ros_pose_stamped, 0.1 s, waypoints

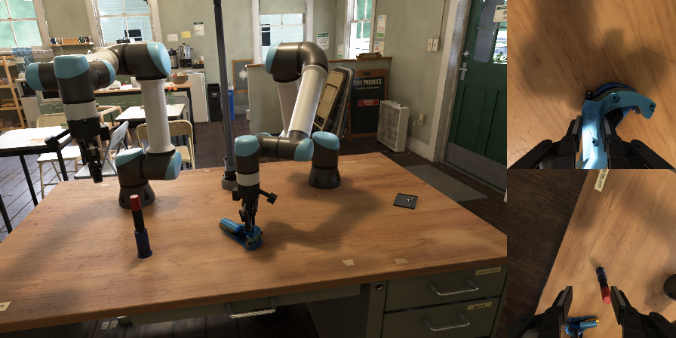R 553 -398 330, 1 0 -100, -91 -41 0, 54. L 438 27 57, 2 -1 -100, 89 -46 2, 27. Camera 1472 -83 659, -92 12 -37, 14 99 -4
right_pose: {position: {x: 0.5529, y: -0.3979, z: 0.3303}, orientation: {x: -0.838, y: 0.545, z: -0.002, w: 0.002}}
right_gripper: {position: 0.0539}
left_pose: {position: {x: 0.4384, y: 0.0265, z: 0.0571}, orientation: {x: 0.854, y: 0.521, z: 0.006, w: 0.007}}
left_gripper: {position: 0.0266}

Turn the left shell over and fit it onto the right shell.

right_pose: {position: {x: 0.5528, y: -0.3979, z: 0.3305}, orientation: {x: -0.839, y: 0.544, z: 0.000, w: 0.001}}
left_pose: {position: {x: 0.4384, y: 0.0265, z: 0.0549}, orientation: {x: 0.851, y: 0.525, z: 0.003, w: 0.001}}
left_gripper: {position: 0.0000}
